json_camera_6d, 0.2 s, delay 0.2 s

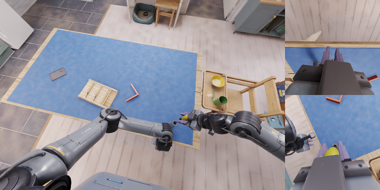R 231 136 632, -43 9 90, 47 -82 31, 37. L 111 338 772, 0 36 93, -92 -37 14, 19. Base. Camera 931, 0 -36 -93
{"right": {"position": [0.231, 0.136, 0.632], "rotation": [-0.768, -0.558, -0.314, 0.470, -0.825, 0.315], "gripper": 0.037}, "left": {"position": [0.111, 0.338, 0.772], "rotation": [-0.392, 0.858, -0.331, -0.920, -0.366, 0.142], "gripper": 0.019}, "base": [0.000, 0.000, 0.000]}

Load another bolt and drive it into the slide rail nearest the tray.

{"right": {"position": [0.231, 0.133, 0.621], "rotation": [-0.768, -0.558, -0.315, 0.469, -0.824, 0.317], "gripper": 0.000}, "left": {"position": [0.111, 0.338, 0.772], "rotation": [-0.392, 0.858, -0.331, -0.920, -0.366, 0.142], "gripper": 0.019}, "base": [0.000, 0.000, 0.000]}
